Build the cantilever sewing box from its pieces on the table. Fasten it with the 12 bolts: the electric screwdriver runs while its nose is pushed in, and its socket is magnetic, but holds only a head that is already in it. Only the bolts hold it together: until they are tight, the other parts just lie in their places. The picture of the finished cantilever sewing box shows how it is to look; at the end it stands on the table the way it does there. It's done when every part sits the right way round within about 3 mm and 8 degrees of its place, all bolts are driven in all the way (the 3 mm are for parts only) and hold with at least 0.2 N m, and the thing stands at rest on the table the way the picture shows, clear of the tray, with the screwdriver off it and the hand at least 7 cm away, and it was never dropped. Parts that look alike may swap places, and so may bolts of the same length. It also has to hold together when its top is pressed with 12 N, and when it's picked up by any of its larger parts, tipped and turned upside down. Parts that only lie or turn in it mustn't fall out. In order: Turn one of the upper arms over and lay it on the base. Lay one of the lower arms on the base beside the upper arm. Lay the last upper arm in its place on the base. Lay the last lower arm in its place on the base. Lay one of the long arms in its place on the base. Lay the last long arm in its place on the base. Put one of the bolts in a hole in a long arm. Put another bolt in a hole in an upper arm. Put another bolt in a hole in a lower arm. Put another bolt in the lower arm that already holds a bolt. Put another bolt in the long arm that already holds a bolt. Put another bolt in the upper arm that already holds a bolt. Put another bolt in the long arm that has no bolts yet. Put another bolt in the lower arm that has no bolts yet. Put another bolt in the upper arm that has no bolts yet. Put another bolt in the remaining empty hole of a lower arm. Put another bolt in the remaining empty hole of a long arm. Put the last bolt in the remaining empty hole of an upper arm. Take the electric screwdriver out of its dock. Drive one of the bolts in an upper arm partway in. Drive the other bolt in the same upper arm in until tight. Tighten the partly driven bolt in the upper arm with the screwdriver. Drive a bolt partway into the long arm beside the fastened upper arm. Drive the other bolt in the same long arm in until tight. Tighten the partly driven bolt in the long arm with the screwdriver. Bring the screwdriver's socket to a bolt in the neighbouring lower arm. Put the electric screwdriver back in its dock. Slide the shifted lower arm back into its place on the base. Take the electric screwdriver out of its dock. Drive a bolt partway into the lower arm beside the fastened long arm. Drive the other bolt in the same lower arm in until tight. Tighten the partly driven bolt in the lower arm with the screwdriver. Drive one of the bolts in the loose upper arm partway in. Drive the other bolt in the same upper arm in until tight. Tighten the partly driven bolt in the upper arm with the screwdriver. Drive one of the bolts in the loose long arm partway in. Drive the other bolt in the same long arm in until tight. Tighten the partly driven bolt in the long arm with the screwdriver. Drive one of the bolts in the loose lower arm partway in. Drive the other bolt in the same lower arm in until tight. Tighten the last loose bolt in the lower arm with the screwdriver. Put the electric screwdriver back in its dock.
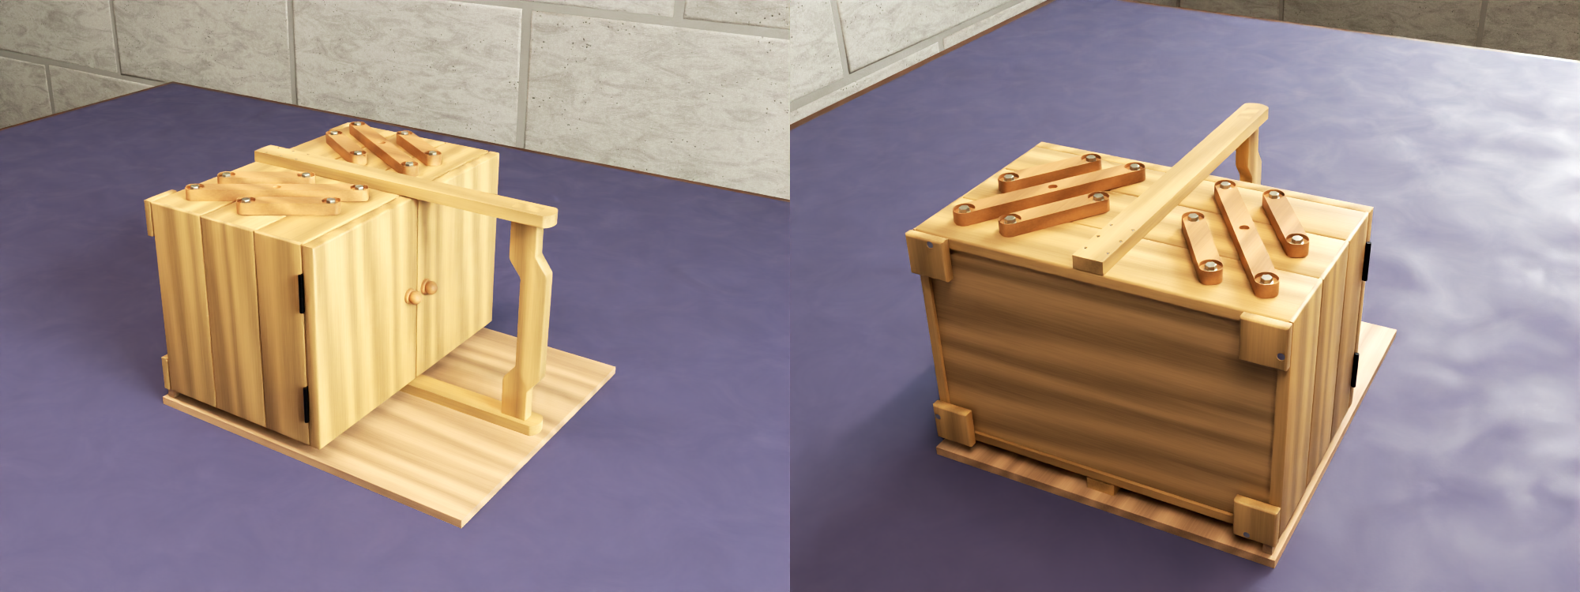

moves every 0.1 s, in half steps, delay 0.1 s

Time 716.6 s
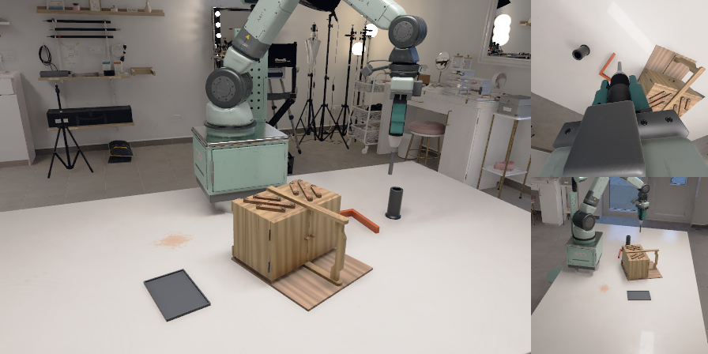C520 R583559497502600499473500404035e519464535

R556506594502476500500
R550518597500476500500
R545534592500476498500
R540552589500478498500
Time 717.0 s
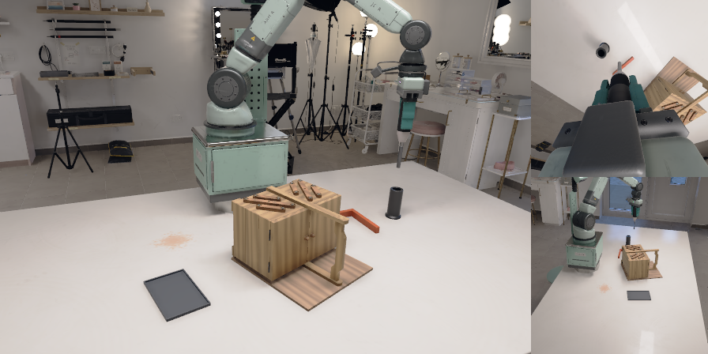C520 R593562515502600500489500401035e523466540

R527558566500484500500
R516558544500490500500
R506542519
R501524506
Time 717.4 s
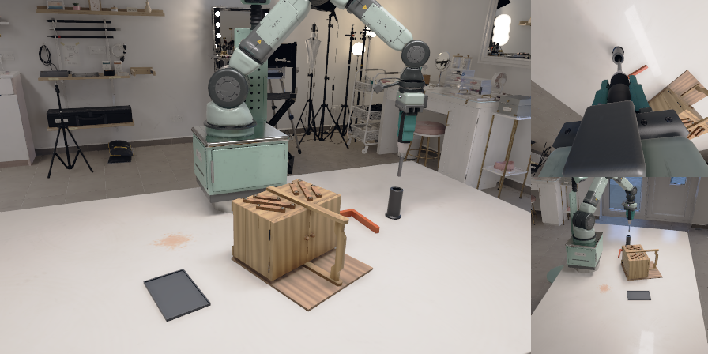C520 R598575528503600500499500400035e530471545

R500508500
hold
hold
R500498500
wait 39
R498502500
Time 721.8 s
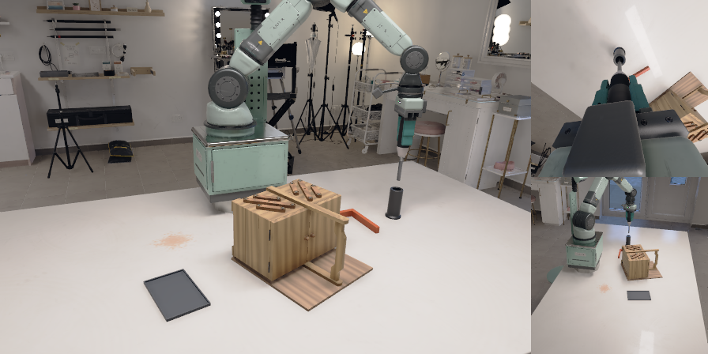C520 R598577528503600500499500400035e531472545

R494510499
R494520499
R498530500
R500538500
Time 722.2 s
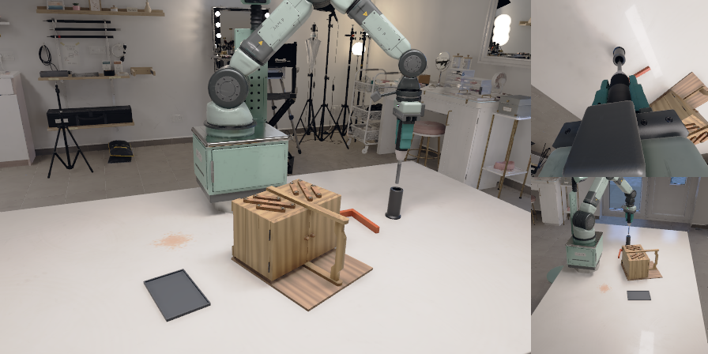C520 R597580528503600500499500400035e532473545

R498544500
R498546500
R498548498
R500546498
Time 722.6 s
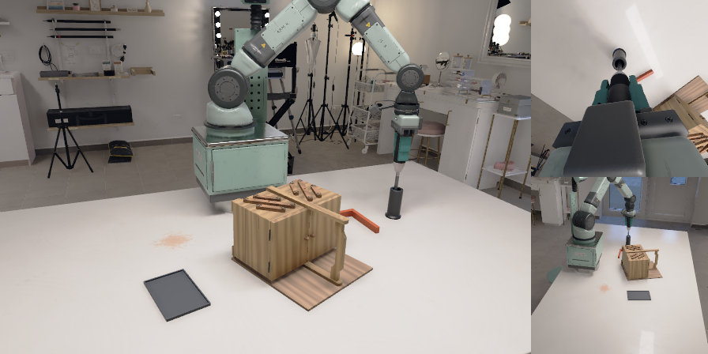C520 R597590528503600500499500400035e536477544

R500548500e523526501
R500542500
R500536500
R500530500
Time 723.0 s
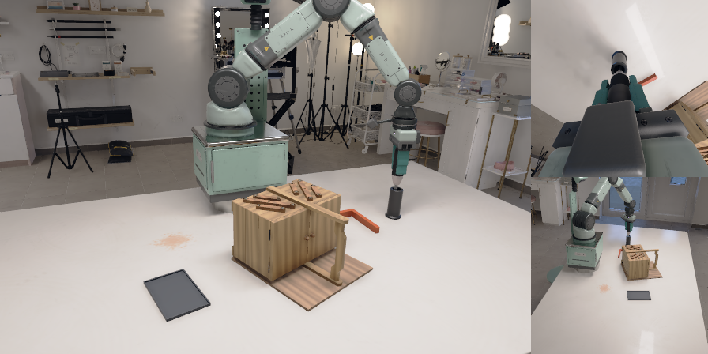C520 R597600528503600500499500400035e540482543

R502522500
R502514500
R500514500
R500516500
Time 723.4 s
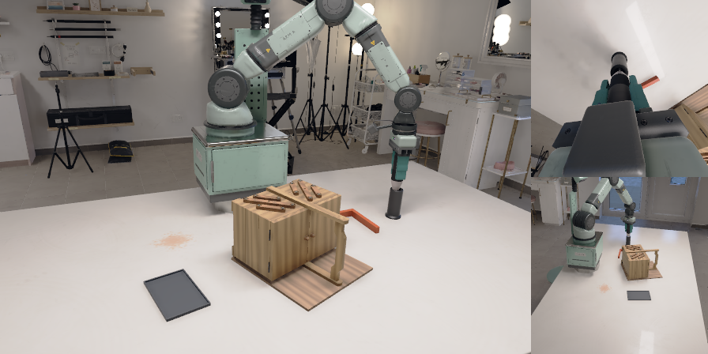C520 R597603528502600500499500400035e543485543

R500518500
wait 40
R500508500
R500498500
R504492499
R508490498
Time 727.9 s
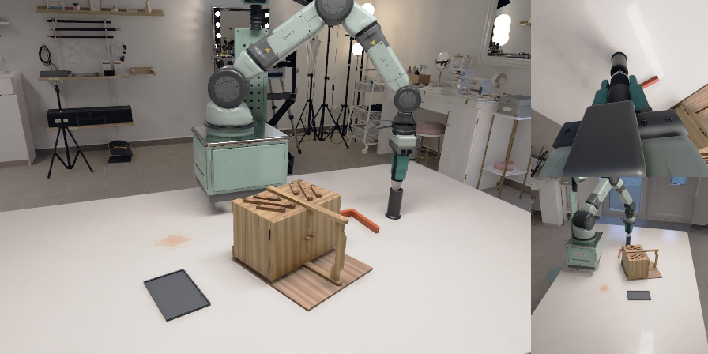C520 R597603528502600500499500400035e542484543

hold
hold
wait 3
R500498502
R498502502
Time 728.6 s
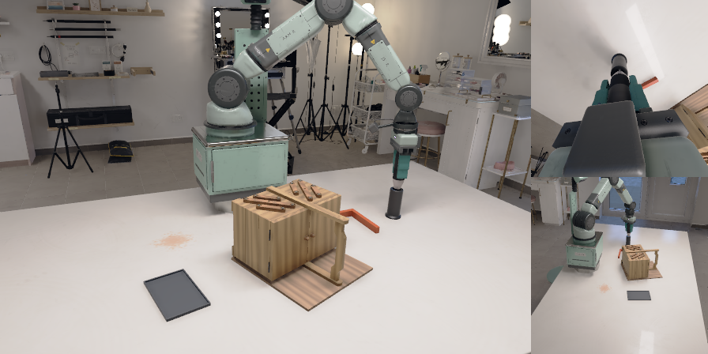C520 R598602528503600500499500400035e542484543

R498506502
R498508500
R500508500
R500508500
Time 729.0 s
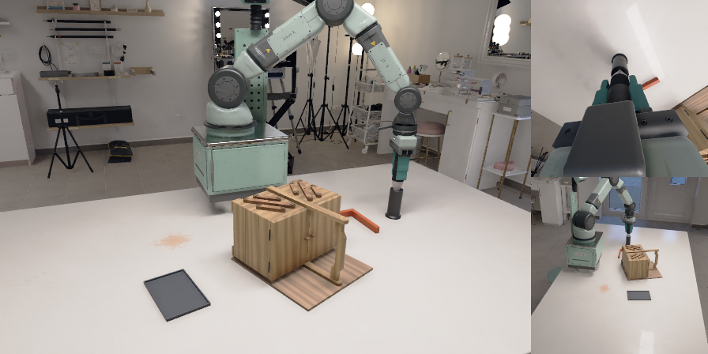C520 R598604528503600500499500400035e543485543

R500506500
R500504500
R500504500
hold
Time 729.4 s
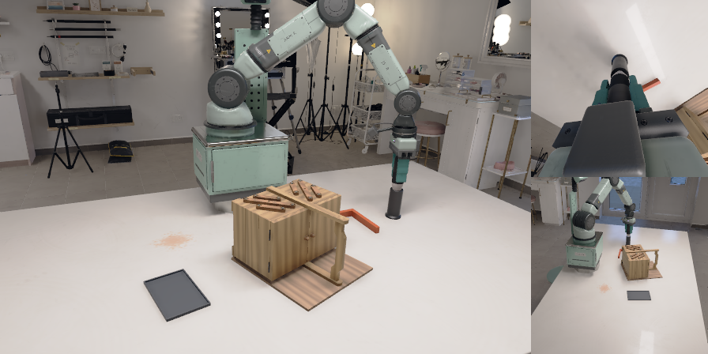C520 R598605528503600500499500400035e543486543

hold
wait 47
R500502500500500502525
hold
hold
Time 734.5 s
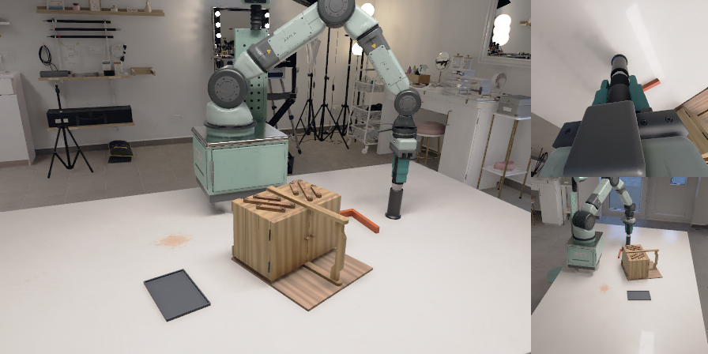C520 R598605528503600500499500400035e544486543

hold
hold
hold
hold
R500496498
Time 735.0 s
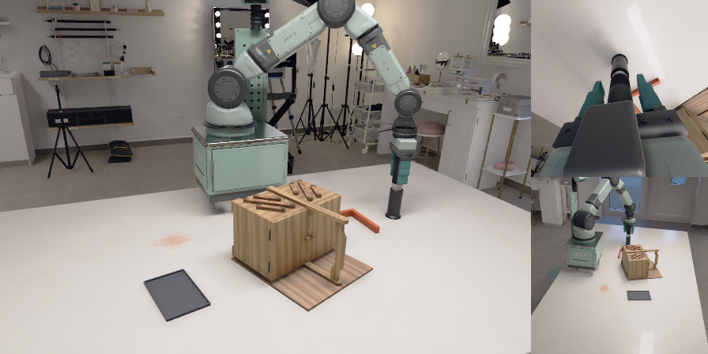C520 R598605528502600500499500400060e544486543

R500486498
R502464500
R502444500
R502428500
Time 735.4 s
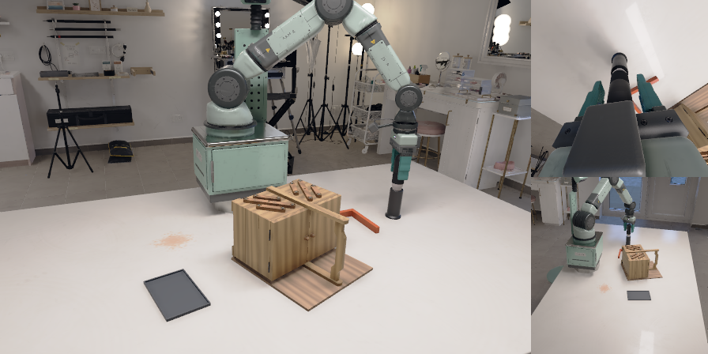C520 R598600528502600500499500400060e542484543

R500424500
R500426500
R500428500e469468509
R500448500
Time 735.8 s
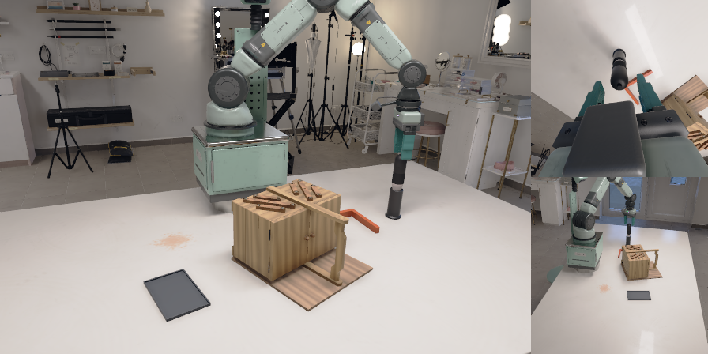C520 R598584528502600500499500400060e535476544

R500468500
R500484498
hold
hold
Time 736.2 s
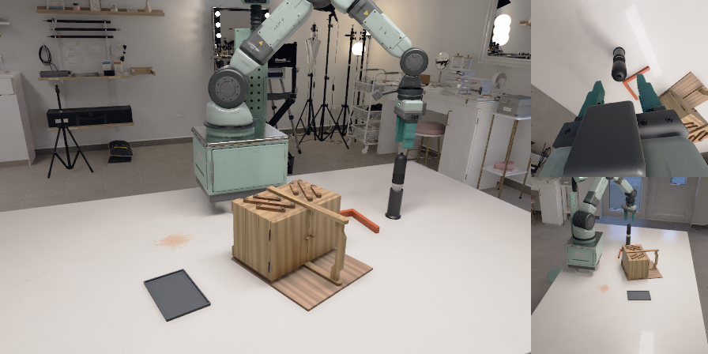C520 R598578528502600500499500400060e532473545

hold
hold
hold
hold
